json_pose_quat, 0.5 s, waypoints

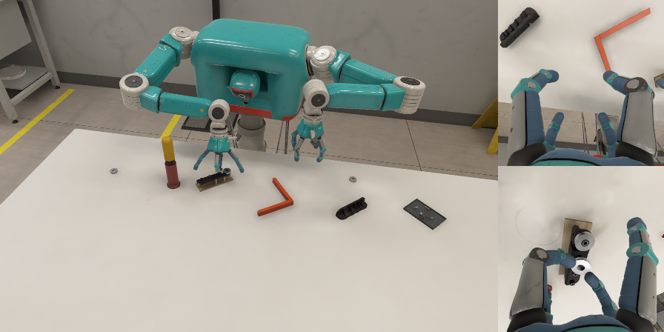R 392 -13 815, 30 7 -95, 93 20 31, 22, tips 0 -19 111, 82 0 118, 0 16 111, -82 0 118. L 340 281 926, -1 0 -100, 87 -50 0, 86, tips 0 50 123, 50 0 123, 0 -49 123, -50 0 123. Base. Camera 1302 339 1649, -74 -20 -64, -27 96 2
{"right": {"position": [0.392, -0.013, 0.815], "rotation": [0.098, 0.620, 0.769, 0.122], "gripper": 0.022, "thumb": [0.000, -0.019, 0.111], "index": [0.082, 0.000, 0.118], "middle": [0.000, 0.016, 0.111], "ring": [-0.082, 0.000, 0.118]}, "left": {"position": [0.340, 0.281, 0.926], "rotation": [0.000, -0.866, -0.500, 0.003], "gripper": 0.086, "thumb": [0.000, 0.050, 0.123], "index": [0.050, 0.000, 0.123], "middle": [0.000, -0.049, 0.123], "ring": [-0.050, 0.000, 0.123]}, "base": [0.000, 0.000, 0.000]}

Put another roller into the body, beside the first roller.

{"right": {"position": [0.392, -0.014, 0.811], "rotation": [0.133, 0.624, 0.764, 0.095], "gripper": 0.007, "thumb": [0.000, -0.016, 0.109], "middle": [0.000, 0.012, 0.109]}, "left": {"position": [0.341, 0.280, 0.925], "rotation": [-0.002, -0.863, -0.504, 0.002], "middle": [0.000, -0.050, 0.123], "ring": [-0.051, 0.000, 0.123]}}
